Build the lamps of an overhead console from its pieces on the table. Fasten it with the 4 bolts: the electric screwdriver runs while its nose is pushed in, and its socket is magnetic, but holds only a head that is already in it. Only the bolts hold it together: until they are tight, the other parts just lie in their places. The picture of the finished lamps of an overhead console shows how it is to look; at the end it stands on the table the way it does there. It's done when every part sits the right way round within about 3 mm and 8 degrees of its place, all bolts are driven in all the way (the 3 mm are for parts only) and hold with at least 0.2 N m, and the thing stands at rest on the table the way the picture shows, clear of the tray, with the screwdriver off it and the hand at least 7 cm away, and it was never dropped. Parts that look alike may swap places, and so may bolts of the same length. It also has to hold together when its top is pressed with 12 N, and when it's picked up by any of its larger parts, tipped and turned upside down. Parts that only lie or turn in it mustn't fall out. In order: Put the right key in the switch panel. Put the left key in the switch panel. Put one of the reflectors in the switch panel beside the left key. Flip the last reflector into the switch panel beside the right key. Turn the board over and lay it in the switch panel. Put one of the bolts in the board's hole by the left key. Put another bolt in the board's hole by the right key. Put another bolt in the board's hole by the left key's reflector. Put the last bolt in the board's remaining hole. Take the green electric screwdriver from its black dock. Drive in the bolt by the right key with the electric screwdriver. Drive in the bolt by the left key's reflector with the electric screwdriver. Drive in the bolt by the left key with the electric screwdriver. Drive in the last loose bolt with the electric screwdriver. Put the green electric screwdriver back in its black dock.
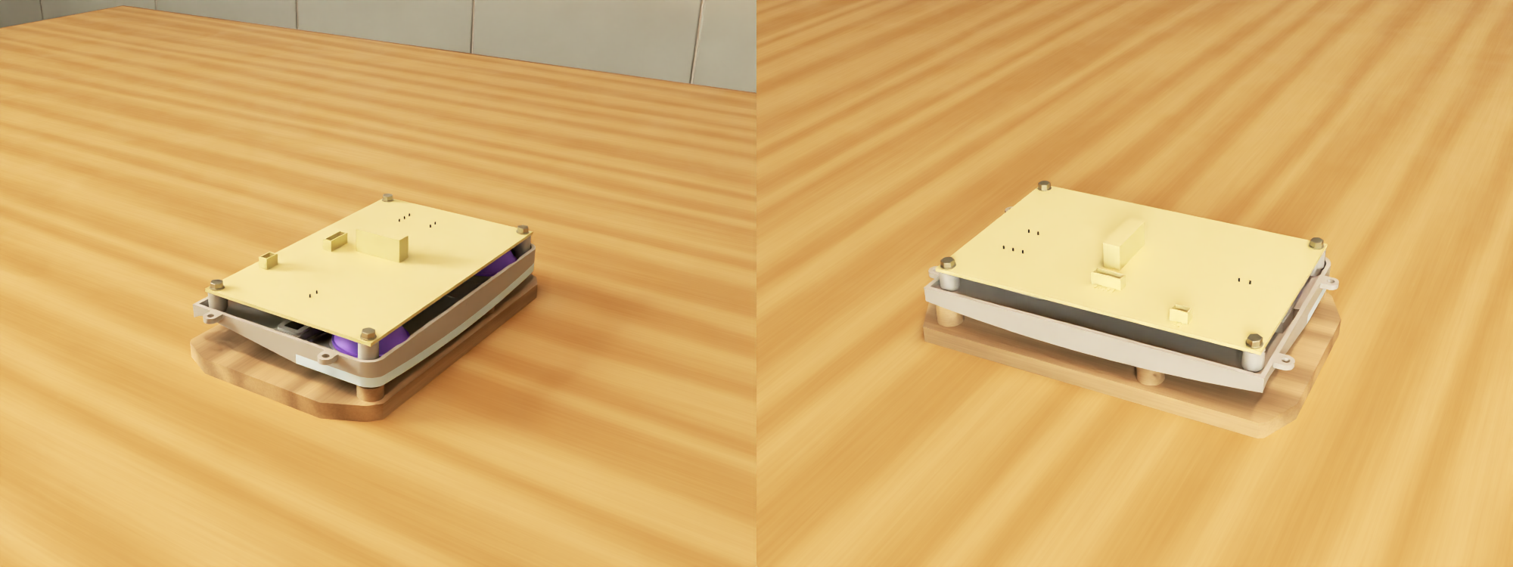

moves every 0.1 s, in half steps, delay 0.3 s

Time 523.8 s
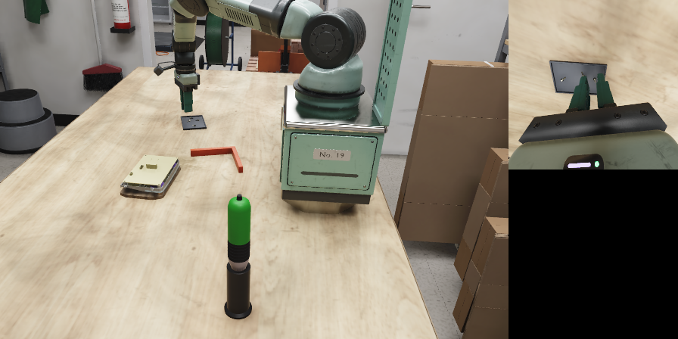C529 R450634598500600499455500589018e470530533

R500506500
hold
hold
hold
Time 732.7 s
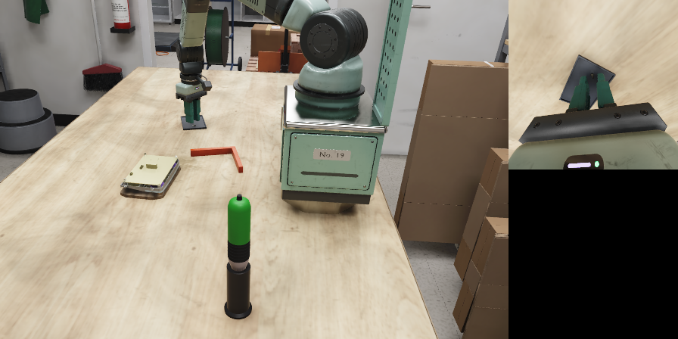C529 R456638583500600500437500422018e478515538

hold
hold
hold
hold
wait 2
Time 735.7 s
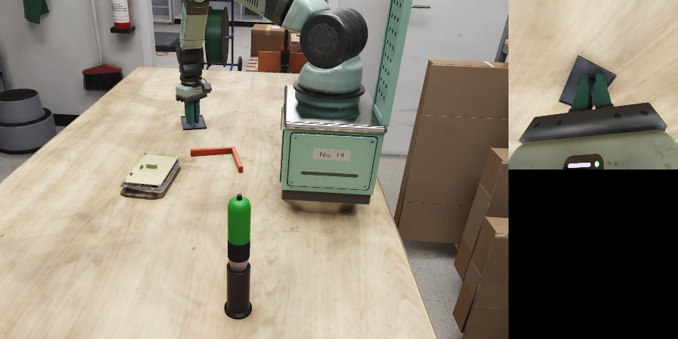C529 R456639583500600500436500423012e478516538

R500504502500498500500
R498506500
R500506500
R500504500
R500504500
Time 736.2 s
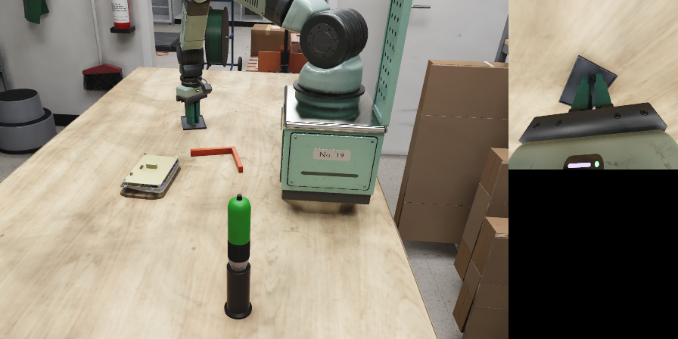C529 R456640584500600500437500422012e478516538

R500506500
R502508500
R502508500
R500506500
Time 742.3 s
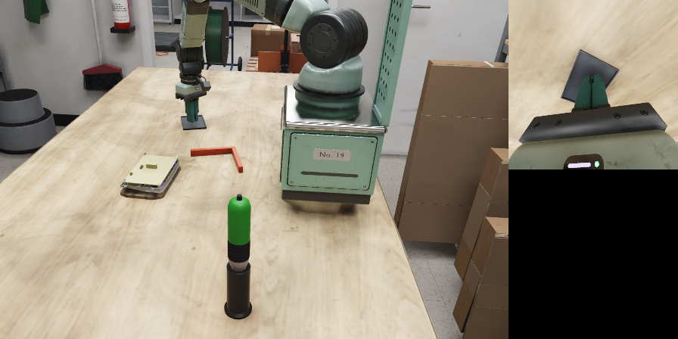C529 R455638586500600500435500424006e478517539

R500508500
hold
hold
R500500500
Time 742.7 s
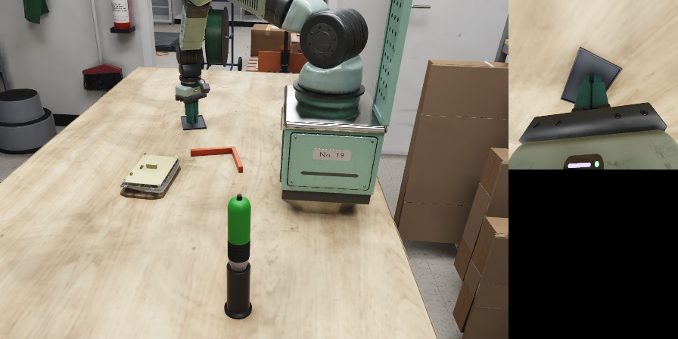C529 R455640587500600500434500425006e478519540

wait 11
R500502500
R500504498
R500506498
R500506500
R500504502
R500500500
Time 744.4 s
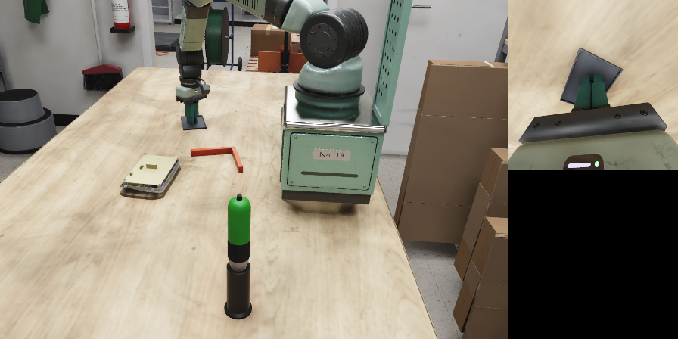C529 R455641587500600500434500425006e478520540

hold
hold
hold
hold
hold
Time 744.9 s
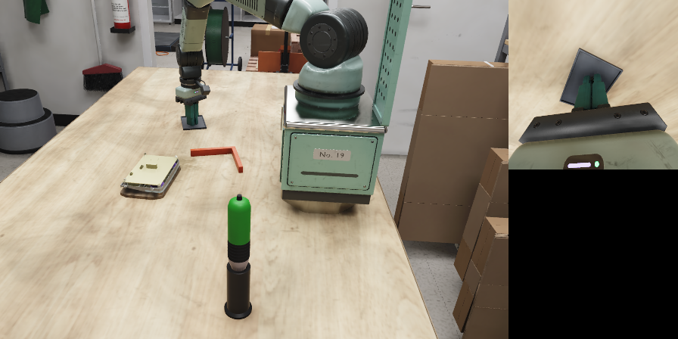C529 R455642587500600500434500425006e478520540

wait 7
R500500500500500500514
R500500500500500500507
hold
hold
hold
hold
hold
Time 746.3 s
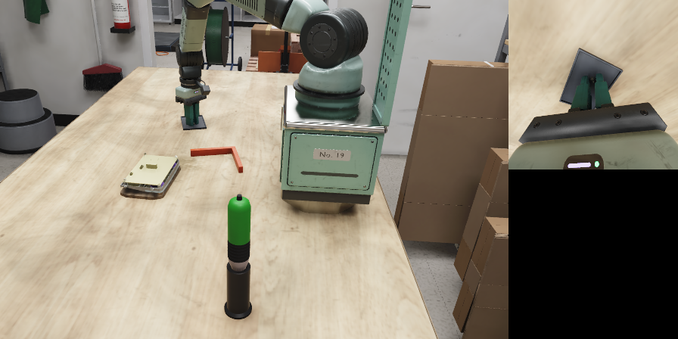C529 R455642587500600500434500425013e478520540

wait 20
R502498500
R502496498
R504494496500498500500
R506496495
R511498493500498500500
R513498489500498500500
R513498489500496500500
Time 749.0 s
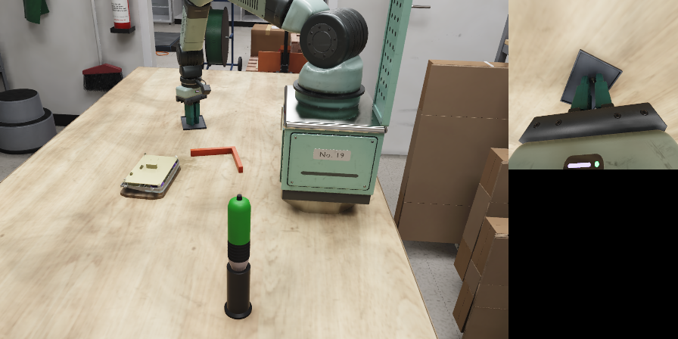C529 R456641587500600500435500424013e478519540

R511500491
R506500495
R504500496
hold
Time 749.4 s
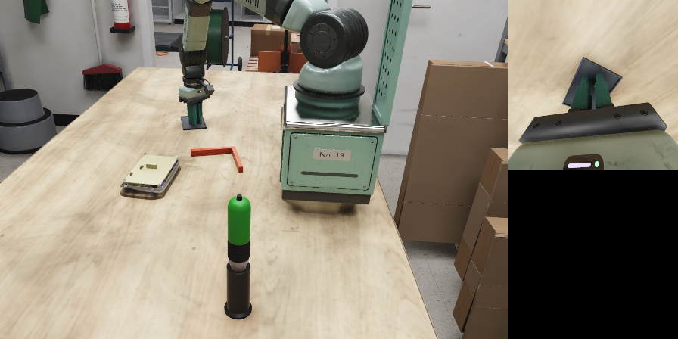C529 R458640585500600500436500423013e479517540

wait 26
R498502502
hold
R498504500
R498506500
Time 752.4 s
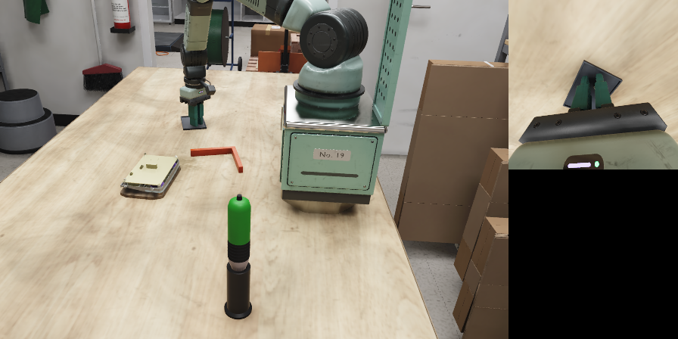C529 R459640584500600500436500423013e479516540

R498508498
R500506500
R500500500
hold
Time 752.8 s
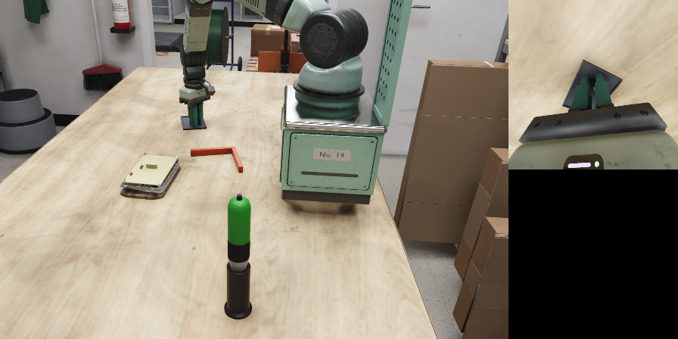C529 R459641584500600500436500423013e479517540

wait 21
R502500498
R502498500
R502500500
R500502502
R500504500
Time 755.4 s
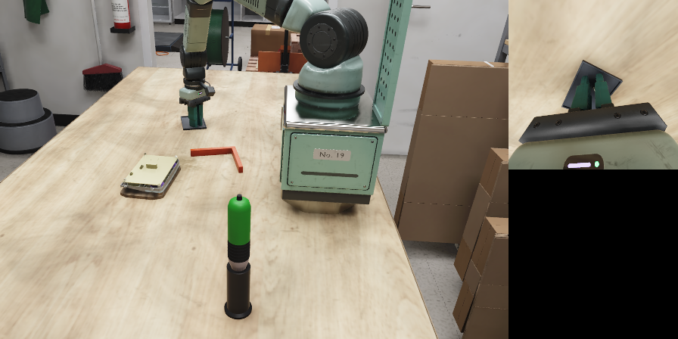C529 R459642584500600500436500423013e479517540

R500500500
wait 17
R500500500500500500487
hold
hold
hold
hold
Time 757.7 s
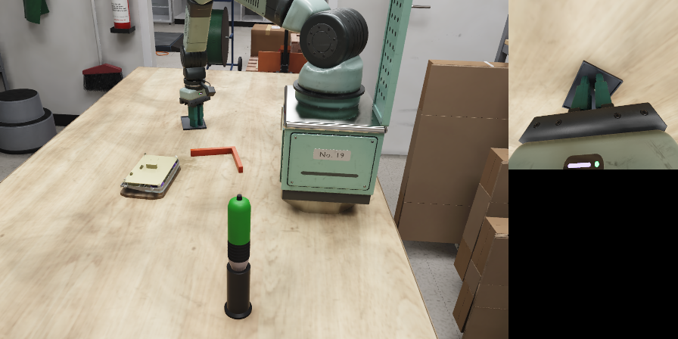C529 R459642584500600500436500423013e479517540

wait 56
R500496500
R500492500
R500484502
R498476502
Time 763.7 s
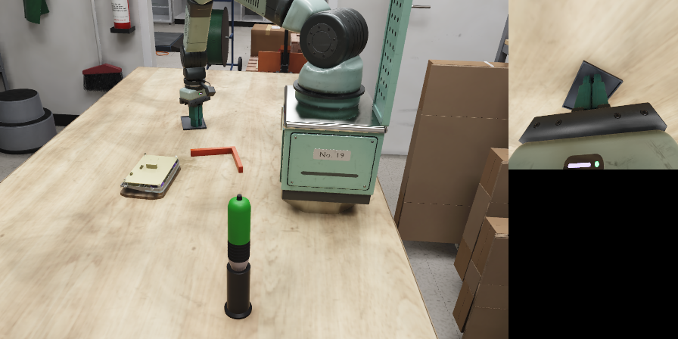C529 R459642584500600500436500423006e479517540

R497468494500498498500
R496464482500494496500
R493466463501488492500
R491472447503482486500
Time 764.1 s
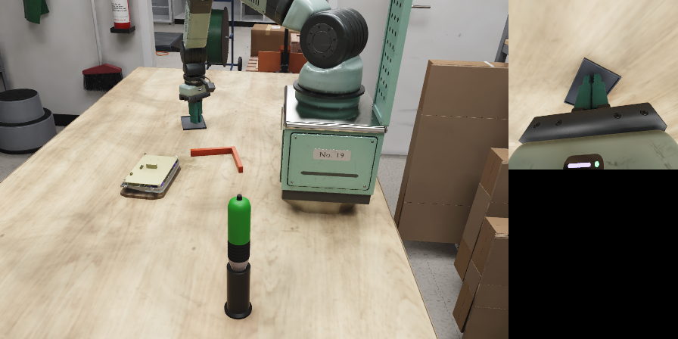C529 R459638584500600500436500423006e479515539

R488480427504472480500
R486486408504464474500
R489488395505460470500
R490490387507458468500
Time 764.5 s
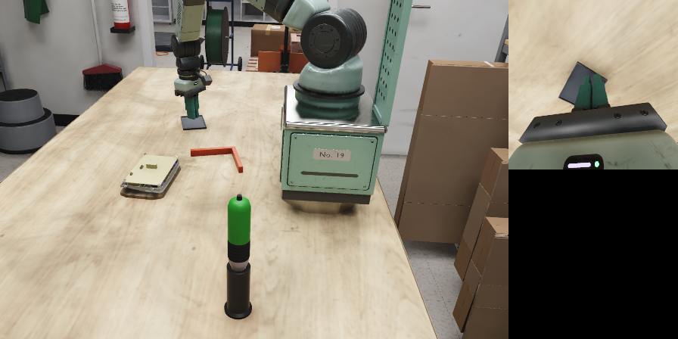C529 R457631576507600502445506417006e477509531

R490492387507454466500
R490492385507452464500
R496492389509452463500
R498492389509450461500e486530360
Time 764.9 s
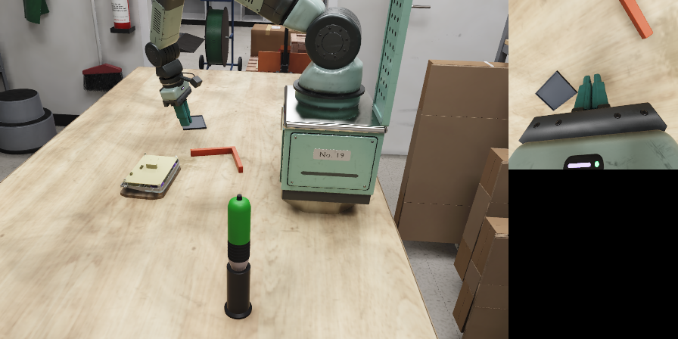C529 R454629553525596511474517405006e467507510

R498490389510448459500
R493486391512448459500
R494488387514446455500
R497490393516448455500
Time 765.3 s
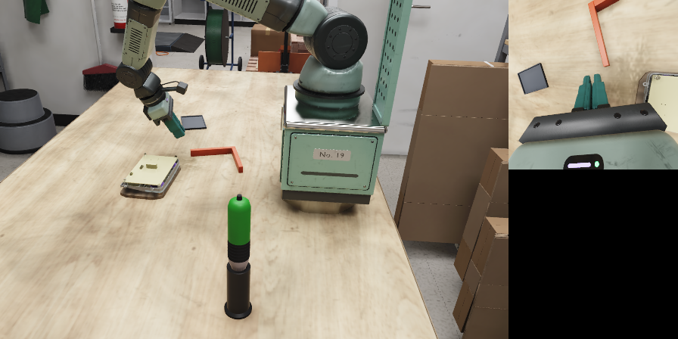C529 R453627531543586528514525404006e462511482

R497488393518450455500
R495484391518450455500
R491484395520452454500
R489486401524454456500e538570411
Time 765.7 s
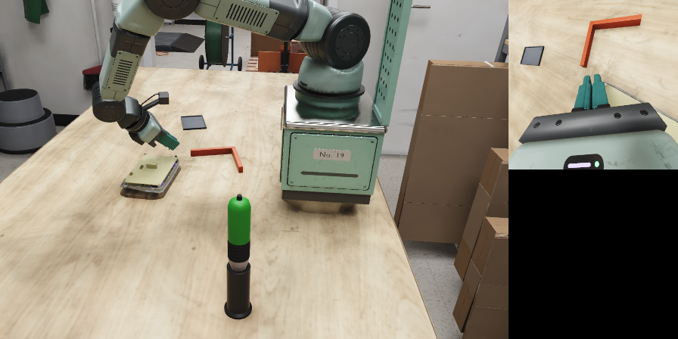C529 R452625508552566554556522420006e464519456

R488494409524460460500
R489502415521466466500
R493512437514476475500
R496520451512484483500
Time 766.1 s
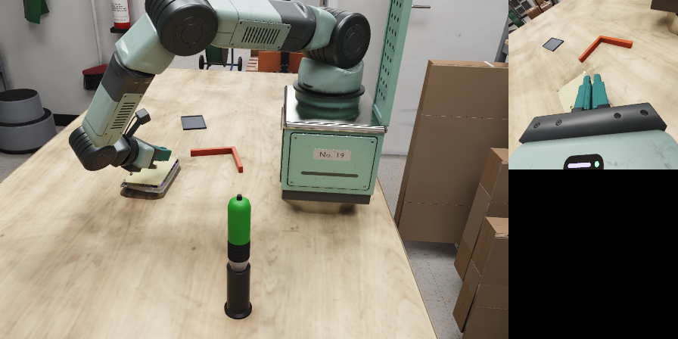C529 R450621486545540580584510447006e471531436

R498524474507492491500
R499526490
R500520500
R502512500
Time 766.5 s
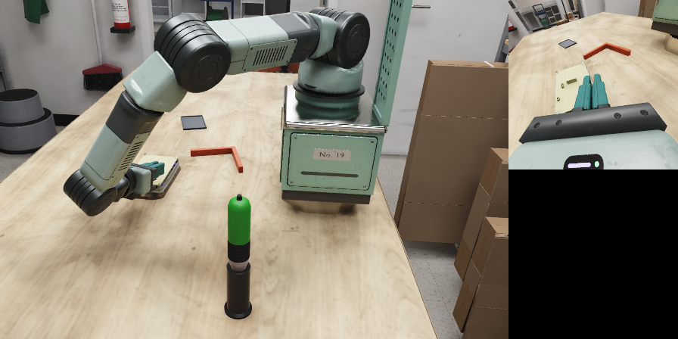C529 R448624474537524589592500461006e476544427

R502506500
hold
hold
hold
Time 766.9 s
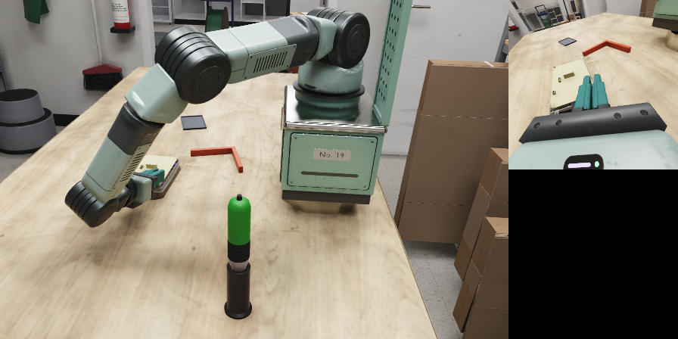C529 R449627473537524590593499462006e476549427

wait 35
R500500500502498498500
R498502502504498498500
R498504502
R498504500
R498506500
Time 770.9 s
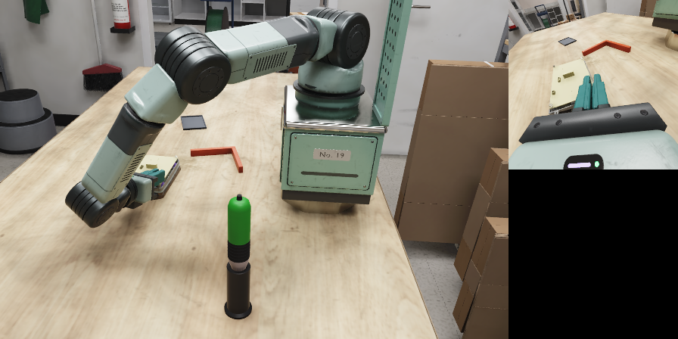C529 R449628473537523590593499462006e476549427

R500506500
R500506500
R500506500
R500508500
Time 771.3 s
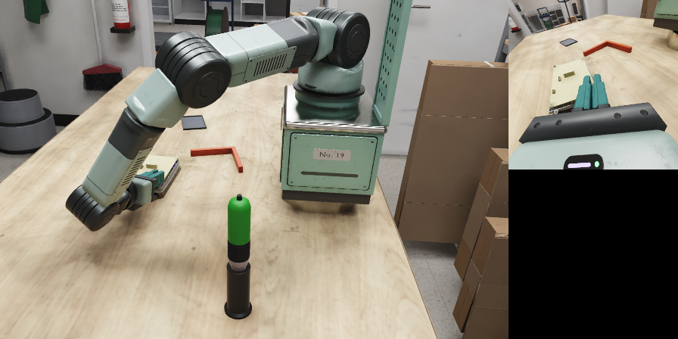C529 R448628473536522591593499463006e476551427

R500508500
hold
R500500500
hold
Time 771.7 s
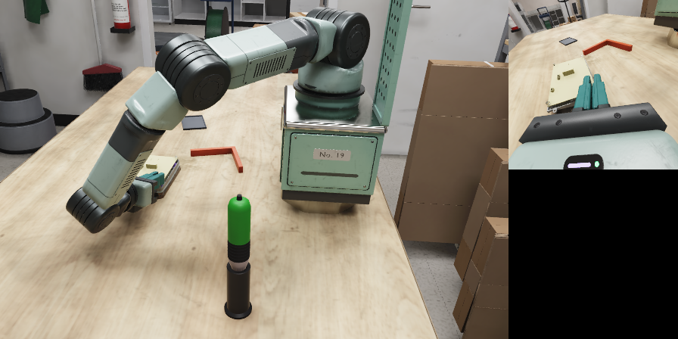C529 R448630473536522591593499463006e476552427

hold
hold
hold
hold
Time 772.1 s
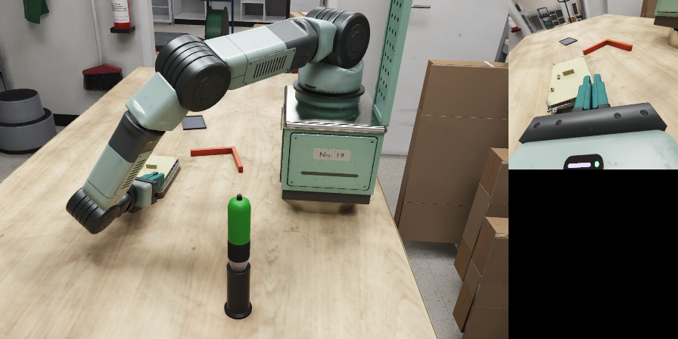C529 R448630473536522591593499463006e476552427

hold
hold
hold
hold
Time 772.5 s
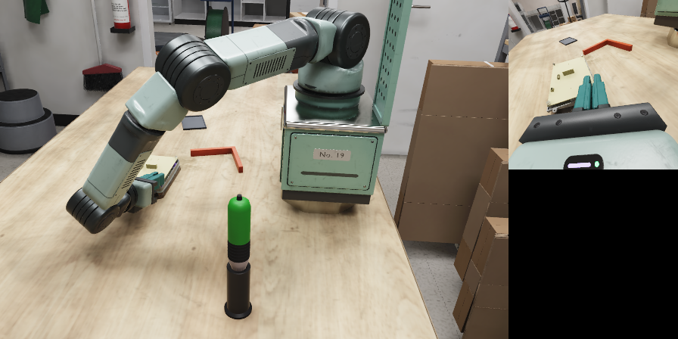C529 R448630473536522591593499463006e476552427

hold
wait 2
R500500500500500500514
R500500500500500500512
hold
